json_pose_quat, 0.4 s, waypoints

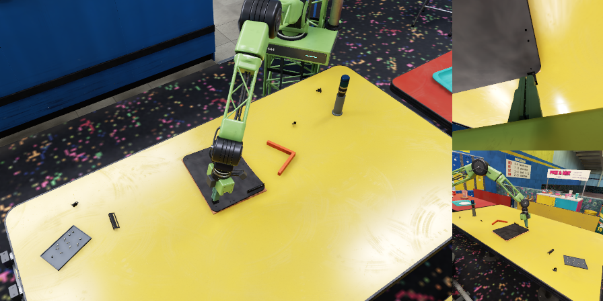R 1102 -4 805, 18 -16 -97, 67 74 0, 0. Base. Camera 1853 363 1971, -63 -26 -73, -36 93 -3
{"arm": {"position": [1.102, -0.004, 0.805], "rotation": [0.113, 0.356, 0.926, -0.044], "gripper": 0.000}, "base": [0.000, 0.000, 0.000]}

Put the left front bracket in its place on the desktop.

{"arm": {"position": [1.102, -0.004, 0.801], "rotation": [0.113, 0.356, 0.926, -0.043]}}
